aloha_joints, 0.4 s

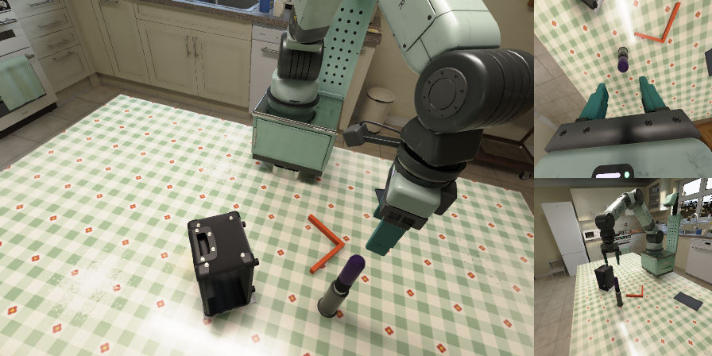R joints -14 34 19 84 -11 63 -46, 483 206 329, 0 1 -100, -99 17 0, 56. Camera 764 76 651, -70 -14 -70, -28 95 9
[-0.238, 0.597, 0.324, 1.465, -0.194, 1.108, -0.804, 0.59]

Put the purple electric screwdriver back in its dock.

done
